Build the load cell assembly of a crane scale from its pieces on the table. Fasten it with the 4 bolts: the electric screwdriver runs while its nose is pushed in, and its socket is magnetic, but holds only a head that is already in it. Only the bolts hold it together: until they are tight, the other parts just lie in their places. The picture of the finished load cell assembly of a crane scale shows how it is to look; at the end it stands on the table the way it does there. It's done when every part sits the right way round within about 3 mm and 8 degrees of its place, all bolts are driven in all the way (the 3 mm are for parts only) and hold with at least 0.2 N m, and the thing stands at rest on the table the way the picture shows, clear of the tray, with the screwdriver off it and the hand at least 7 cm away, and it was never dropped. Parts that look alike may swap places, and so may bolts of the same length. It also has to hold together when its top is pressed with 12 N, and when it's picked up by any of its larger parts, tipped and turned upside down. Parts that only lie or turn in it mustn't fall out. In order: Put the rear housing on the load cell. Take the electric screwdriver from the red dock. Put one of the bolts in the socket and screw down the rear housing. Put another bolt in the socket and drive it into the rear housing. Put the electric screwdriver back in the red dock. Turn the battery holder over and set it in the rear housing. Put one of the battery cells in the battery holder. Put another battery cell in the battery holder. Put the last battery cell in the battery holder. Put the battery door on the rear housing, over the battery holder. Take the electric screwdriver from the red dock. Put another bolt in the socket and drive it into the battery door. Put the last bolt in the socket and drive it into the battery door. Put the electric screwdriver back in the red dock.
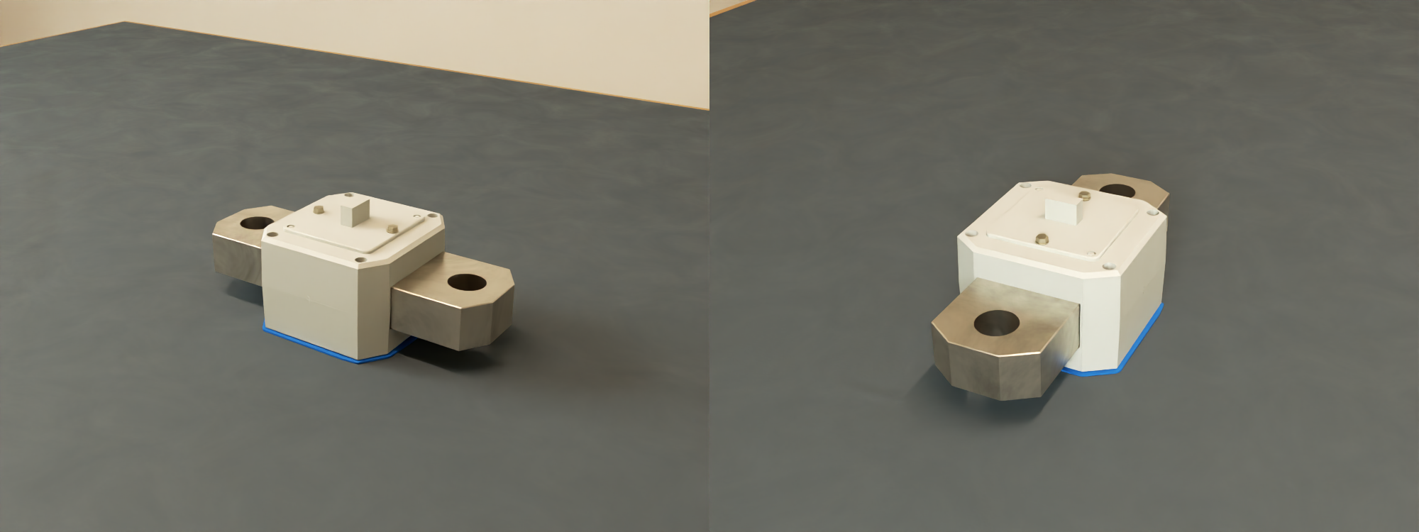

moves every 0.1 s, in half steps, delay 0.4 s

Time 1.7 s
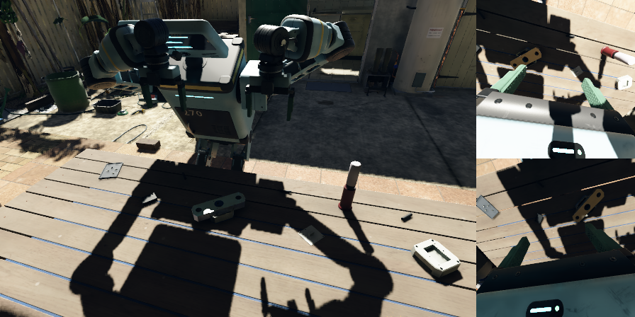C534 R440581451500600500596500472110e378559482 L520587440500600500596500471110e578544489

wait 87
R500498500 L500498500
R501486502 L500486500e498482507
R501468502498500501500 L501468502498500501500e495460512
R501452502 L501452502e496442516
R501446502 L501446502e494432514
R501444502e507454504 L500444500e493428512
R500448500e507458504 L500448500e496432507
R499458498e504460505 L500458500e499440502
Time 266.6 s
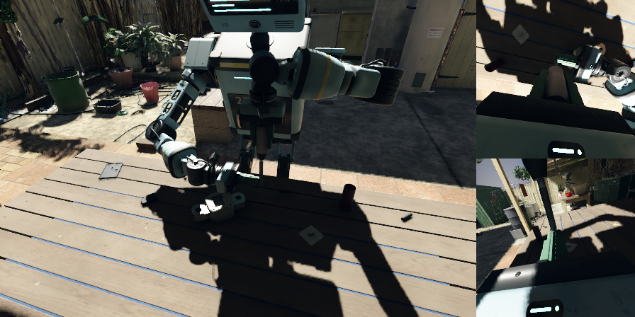C534 R513631416596500472472500404003e415627494 L513598416499600500404499529033e588559424

hold
hold
hold
hold
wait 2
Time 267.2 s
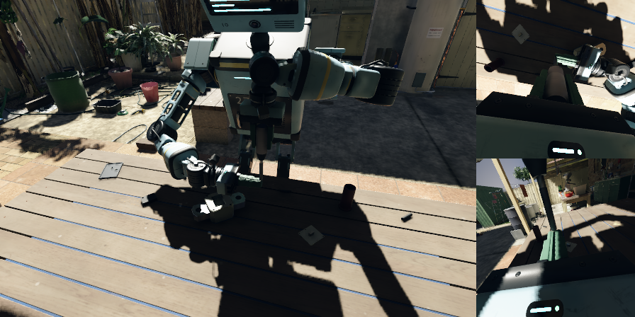C534 R513632416596500472472500404003e416627494 L513599416499600500404499529033e588559424

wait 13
R500504500
R500510500
R501514496
R502512491
R502508491
hold
hold
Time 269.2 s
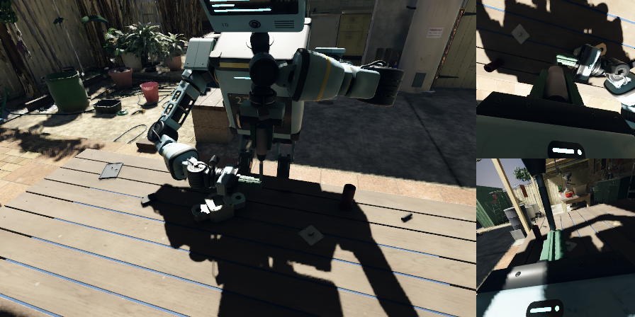C534 R513633416596499472472500404003e417628495 L513599416499600500404499529033e588559424

hold
hold
hold
hold
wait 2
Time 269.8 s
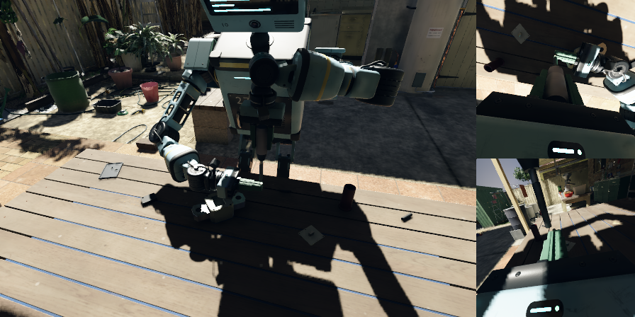C534 R513634414596499472472500404003e418629494 L513599416499600500404499529033e588559424

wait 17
R501498504
R504494507
R504492507
R501490502
R498490499
R499490498
R500492500
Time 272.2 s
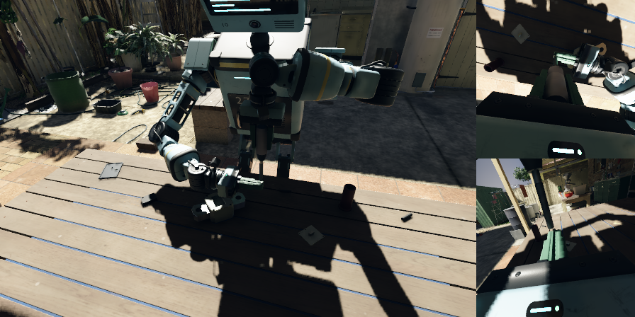C534 R514633415596499472472500404003e417629494 L513599416499600500404499529033e588559424

hold
hold
R499498502
R497500505
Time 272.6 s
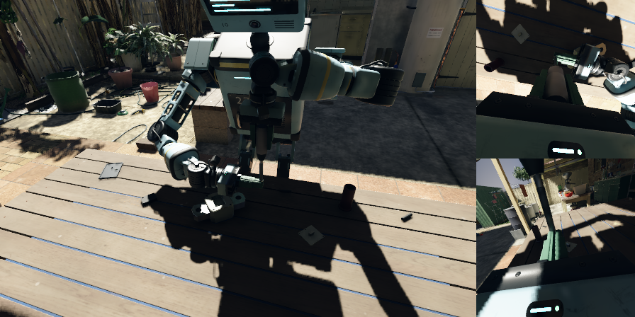C534 R514632415596500472472500404003e417628494 L513599416499600500404499529033e588559424

R495500506
R497498505
R501496502
R500494500
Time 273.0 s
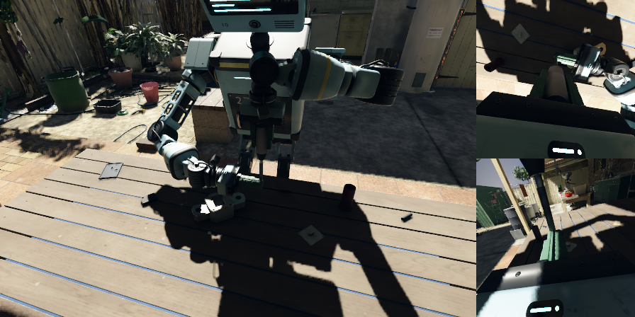C534 R514632416596500472472500404003e416628494 L512599416499600500404499529033e588559424

R500492500e494492495
R500488500
R500484500
R501486502
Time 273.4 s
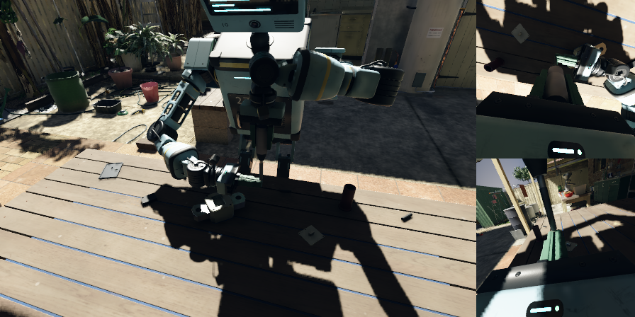C534 R513632416596500472472500404003e416628495 L513599416499600500404499529033e588559424

hold
R500498500
R500508500
R500508500
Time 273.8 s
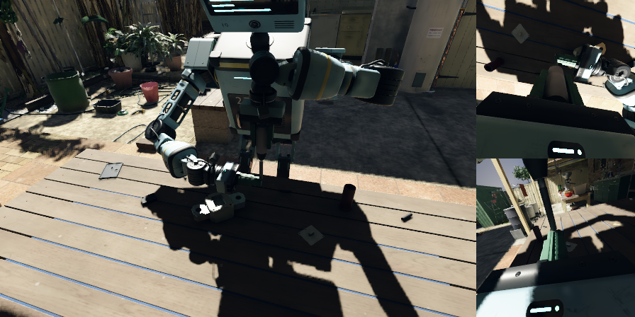C534 R513630416596500472472500404003e415626494 L513598416499600500404499529033e588559424

R500504500
hold
hold
hold
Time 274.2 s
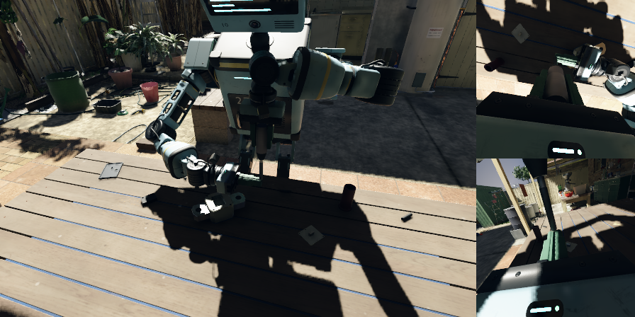C534 R513631416596500472472500404003e415627494 L512599416499600500404499529033e588559424

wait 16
R500502500
R500510500
R501516496
R501514489498500501500
R502506491
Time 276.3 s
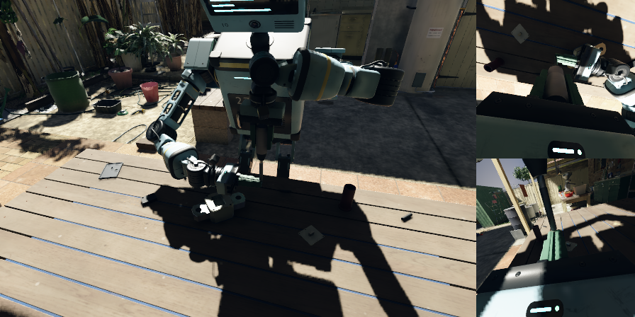C534 R513632416596500472472500404003e415627494 L513599416499600500404499529033e588559424

R501504496
hold
hold
hold
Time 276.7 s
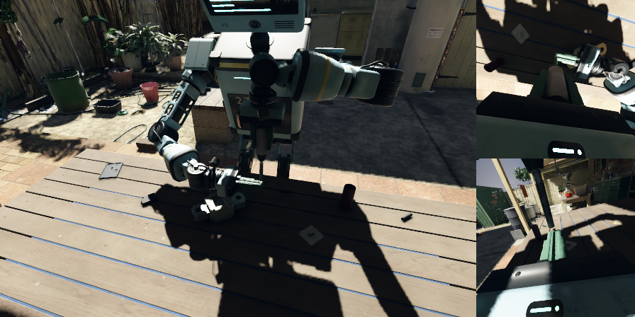C534 R513634415596499473473499404003e417629494 L513599416499600500404499529033e588559424

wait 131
R500500500501500502500
R500500500503500510500
R498500501505500517500
R498500501506500519500
R498500501504500515500
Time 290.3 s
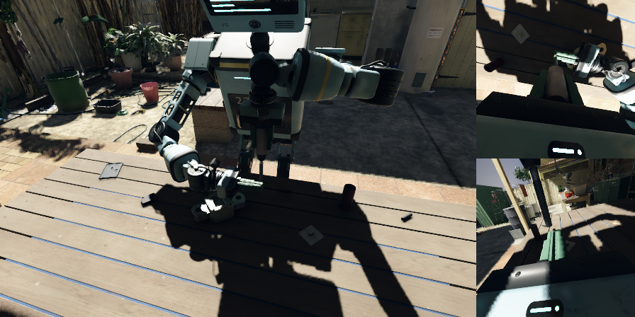C534 R514635414596499473473499404003e418628494 L513599416499600500404499529033e588559424

R498500501503500510500
hold
hold
hold
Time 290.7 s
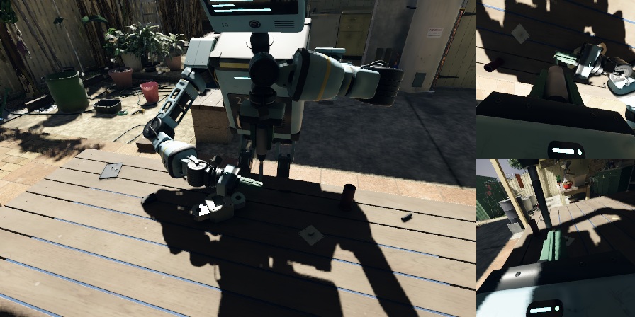C534 R513634415596511473473499404003e413620490 L513599416499600500404499529033e588559424

hold
hold
hold
hold
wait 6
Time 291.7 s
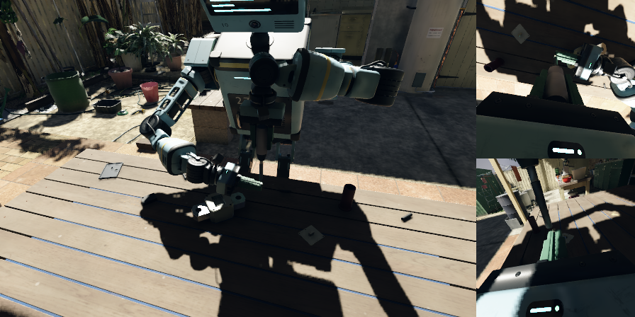C534 R513635415595514473473499404003e412619489 L513599416499600500404499529033e588559424

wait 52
R501500502
R501496504
R500492508
R500490506
R500490500
R499492498
R500494500
hold
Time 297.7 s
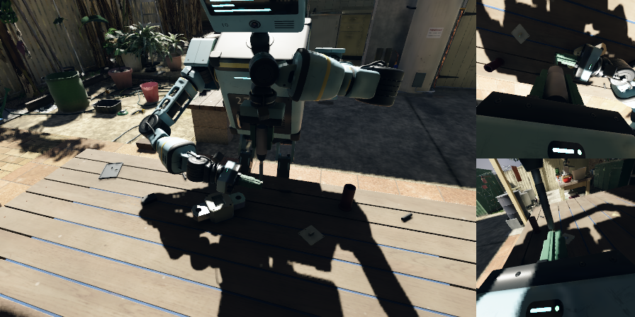C534 R513634416595514473473499404003e412619490 L513599416499600500404499529033e588559424

R499496502
R497498503
R497498503
R499498502
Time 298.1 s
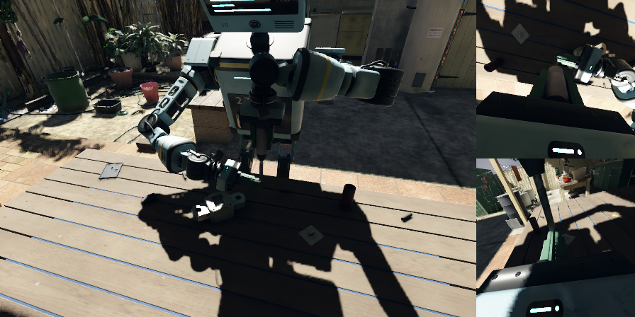C534 R513632416595514473473499404003e411618489 L513599416499600500404499529033e588559424

R501496502
R502492499
R502490499
R500488500
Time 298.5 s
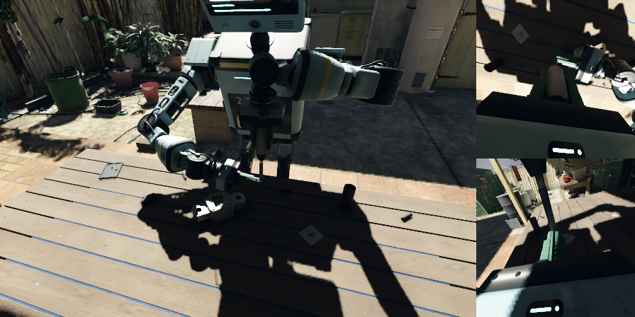C534 R513632416595514473473499404003e410618490 L513599416499600500404499529033e588559424

R500488500
hold
hold
R501500502
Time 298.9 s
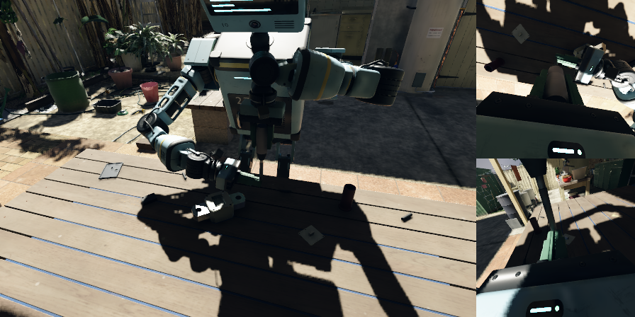C534 R513631416595515473473499404003e410617489 L513599416499600500404499529033e588559424

R501506502
R501506502499500498500
hold
hold
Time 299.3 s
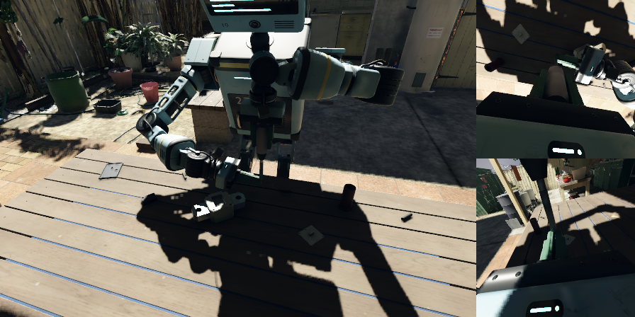C534 R513631416595515473472499404003e410616489 L513598416499600500404499529033e588559424

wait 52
R502500499500500500515
hold
hold
hold
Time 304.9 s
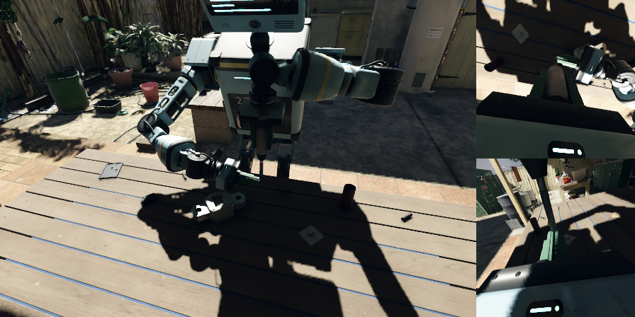C534 R513632416595514473472499404003e410618490 L513599416499600500404499529033e588559424

R498500501
hold
R500504500
R500512500
R500518500
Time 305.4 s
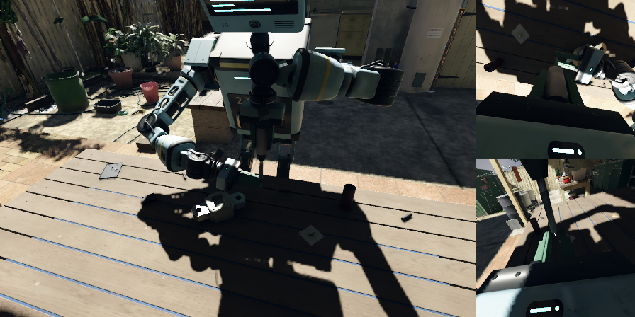C534 R513631416595514473472499404018e411618490 L513599416499600500404499529033e588559424

R500520500
R500518500
hold
hold
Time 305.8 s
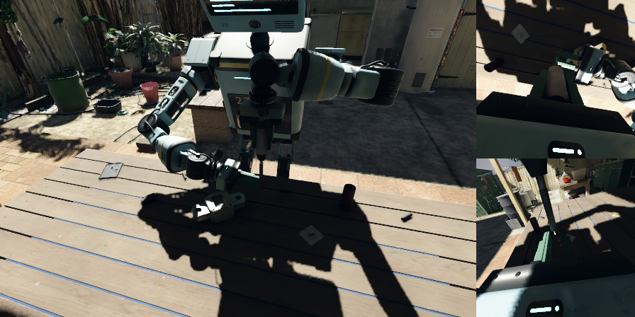C534 R513633416595514473472499404018e411618490 L513599416499600500404499529033e588559424

hold
hold
hold
hold
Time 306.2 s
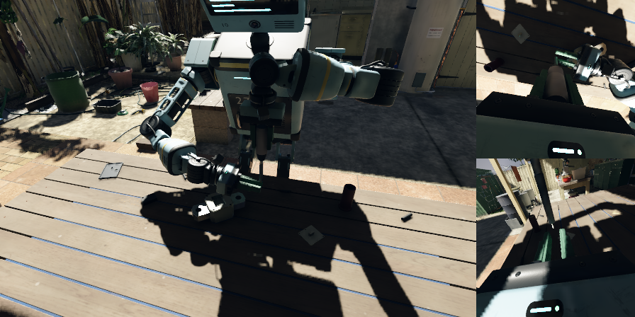C534 R513636416595514473472499404018e412621491 L513599416499600500404499529033e588559424

hold
hold
hold
hold
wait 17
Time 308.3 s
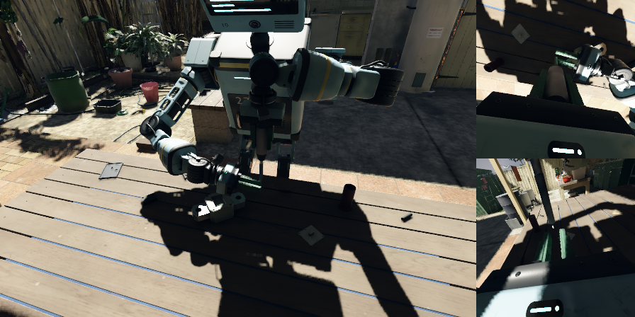C534 R513636416595514473472499404018e412620491 L513599416499600500404499529033e588559424

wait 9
R492500502 L494502502
R471496508 L474510503500504500500
R449494517501500502505 L450522506500508500500
R429498523502496508500e452472529 L428532510500510500500
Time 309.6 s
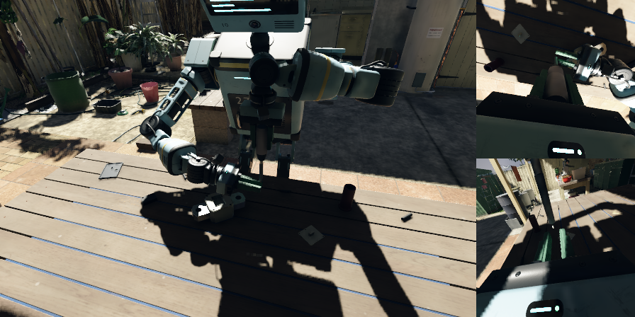C534 R513636416595514473472499404018e412620491 L513599416499600500404499529033e588559424

R419506528504490515500 L416540512499510498500
R409514533506482527500 L412544511500510500500
R406520536507474538505 L412552507498512501500
R406522536506470542500 L418552503494510502500
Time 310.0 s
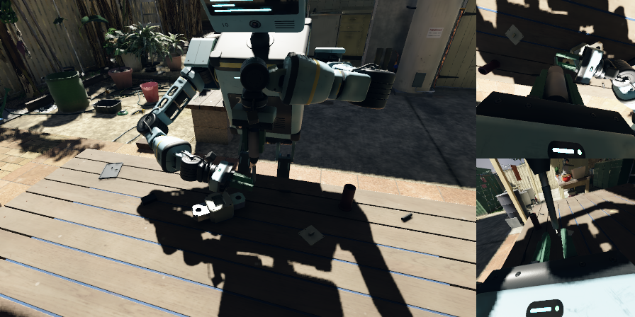C534 R505635419595515473473499404023e408619494 L505603417499600500405499532033e583560423

R402532535505470546504e472436498 L427544507497510503500
R397532534501472548500 L443540506
R397530532499472546504 L460538505500504500500
R395532533499472546500 L478538504
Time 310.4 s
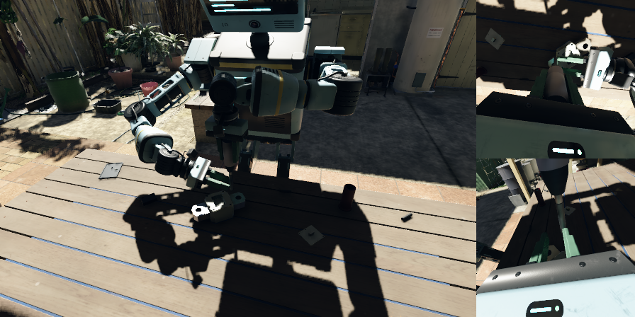C534 R482640426590542490489499401028e395605499 L484614420500600501409500541033e560566425

R394532531497472547504 L492532502
R394532529493472548500e484460509 L500516500
R394528529491472546504
R390526530489472547500
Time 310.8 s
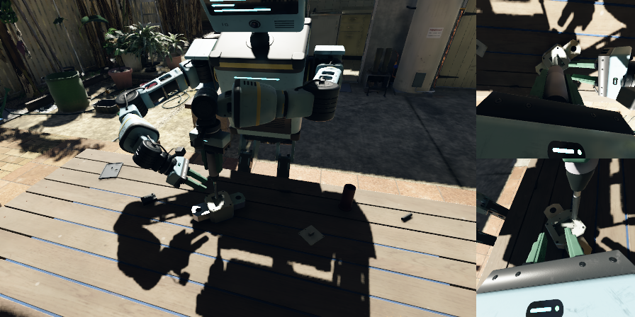C534 R463646433574567505508499400036e391596499 L475622421500600500410500544033e552569428

R388524530486472546504
R389522526484472544500
R392524523483474540504e480480539
R402528520482476539500
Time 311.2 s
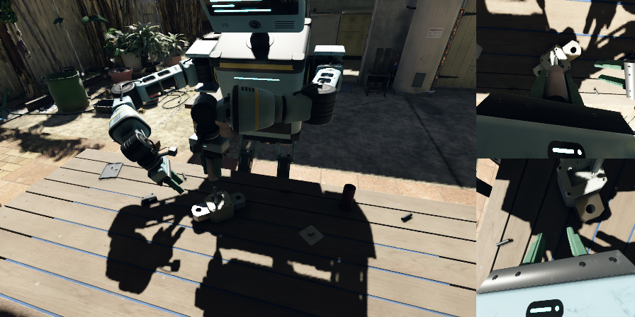C534 R439653439545588513528499404044e387589502 L475625421500600500410500544033e551572428

R418534518484480532500
R451540510489486520500
R478540504495494510500
R494524502 L500500500
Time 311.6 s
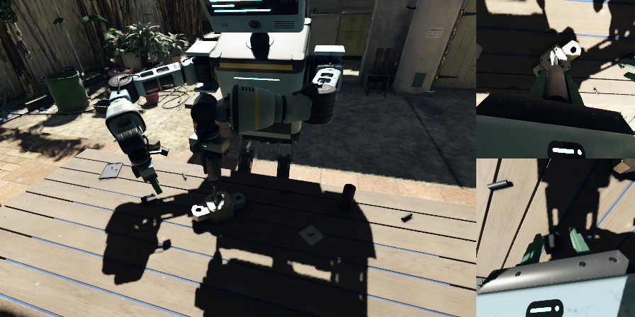C534 R415658445513599506547499412052e383584510 L475625421500600500410500544033e551572428

hold
hold
R500500500
hold
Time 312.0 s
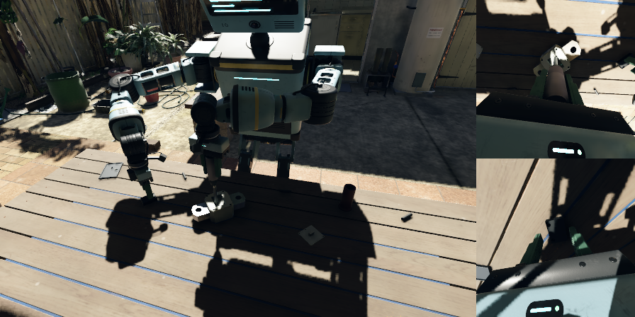C534 R406666447500600500554500416052e381585515 L475625421500600500410500544033e551572428

hold
hold
hold
hold
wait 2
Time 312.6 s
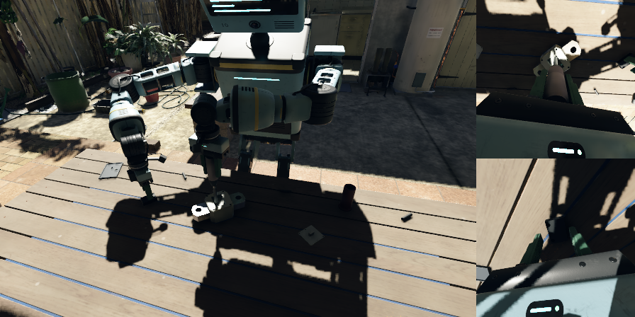C534 R406666447500600500554500416052e381585515 L474625421500600500410500544033e551572428

hold
hold
hold
hold
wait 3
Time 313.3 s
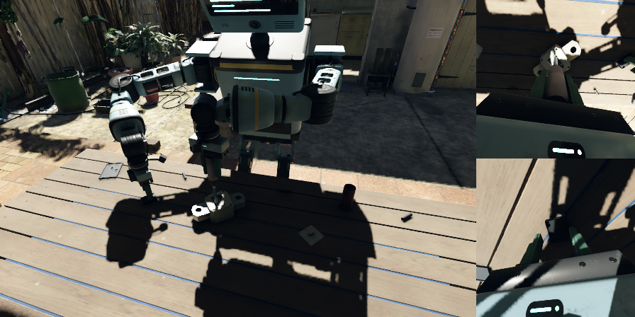C534 R406666447500600500554500416052e381585515 L474625421500600500410500544033e551572428

hold
hold
hold
hold
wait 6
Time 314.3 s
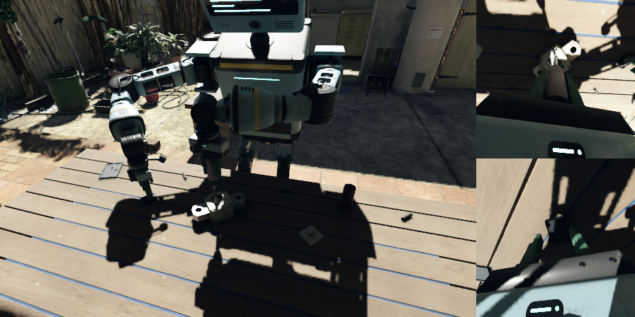C534 R406666447500600500554500416052e381585515 L474625421500600500410500544033e551572428

hold
hold
hold
hold
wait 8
